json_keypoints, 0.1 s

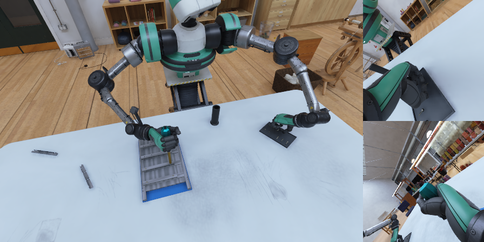R 544 -149 207, 6 100 4, 98 -7 18, 0, tips 36 65 102, 20 36 71, 6 34 71, -9 29 68, -20 28 67. L 480 359 10, -5 -6 -100, 96 28 -7, 0, tips 17 -36 106, 18 -57 108, 6 -44 74, -10 -40 66, -21 -39 60. Base. Camera 956 -221 694, -70 12 -71, 21 98 -5
{"right": {"points": [536.5, -269.0, 202.3, 534.3, -148.6, 205.3, 553.9, -150.0, 208.9], "thumb": [36.4, 65.3, 101.7], "index": [19.7, 35.8, 70.9], "middle": [5.6, 34.1, 70.8], "ring": [-8.8, 29.1, 67.8], "little": [-20.3, 28.0, 66.6]}, "left": {"points": [486.3, 366.2, 130.1, 489.3, 362.1, 9.8, 470.1, 356.5, 11.2], "thumb": [17.3, -36.4, 106.3], "index": [18.4, -57.2, 107.9], "middle": [6.4, -43.7, 74.3], "ring": [-9.7, -40.3, 65.9], "little": [-21.5, -38.6, 60.0]}, "base": [0.0, 0.0, 0.000]}

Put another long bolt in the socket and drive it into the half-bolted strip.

{"right": {"points": [537.1, -269.9, 195.6, 535.1, -149.6, 199.8, 554.7, -151.0, 203.4], "thumb": [34.0, 71.5, 98.6], "index": [21.4, 44.8, 54.0], "middle": [5.5, 45.0, 55.8], "ring": [-10.0, 40.1, 51.0], "little": [-21.4, 39.1, 46.7]}, "left": {"points": [486.2, 366.2, 123.8, 489.4, 362.1, 3.5, 470.2, 356.6, 4.8], "thumb": [17.3, -36.7, 106.9], "index": [18.5, -57.0, 108.3], "middle": [6.3, -43.9, 74.5], "ring": [-9.8, -40.4, 65.1], "little": [-21.3, -38.6, 60.0]}}
